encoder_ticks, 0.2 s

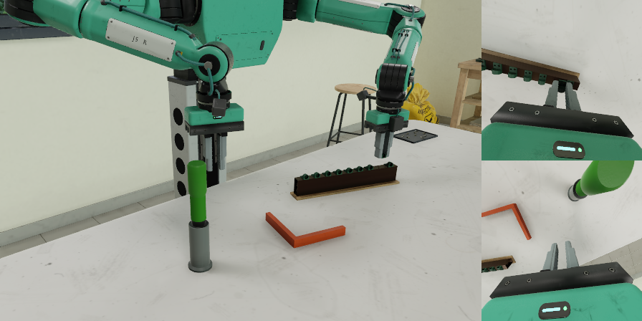R joints 100 70 -117 112 86 -72 -117, 505 -400 171, 0 0 -100, -36 -93 0, 15. L joints 80 31 -103 95 80 -73 -131, 577 126 90, -2 1 -100, 28 96 0, 15. Torso joints 679. Base. Camera 1161 -897 500, -70 61 -36, 65 76 0
3181,2841,719,3321,3027,1227,720,15,2957,2404,878,3128,2957,1213,563,15,679,0,0,2048

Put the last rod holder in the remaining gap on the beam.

3181,2840,719,3322,3027,1227,721,15,2943,2379,874,3106,2945,1226,519,0,679,0,0,2048
